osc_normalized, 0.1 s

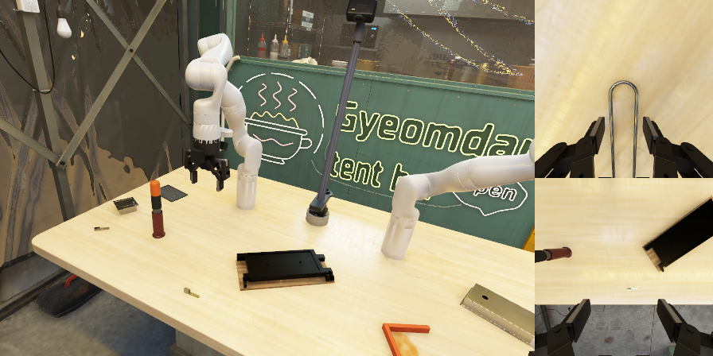R 485 -245 1070, 0 0 -100, 0 100 0, 85. L 513 683 804, 0 0 -100, -83 -56 0, 52. Camera 1173 251 1484, -83 -36 -42, -43 90 8

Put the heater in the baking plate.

[0.000, 0.000, 0.000, 0.000, 0.000, 0.000, -1.00, 0.001, 0.003, -0.028, 0.000, 0.000, 0.000, -0.23]
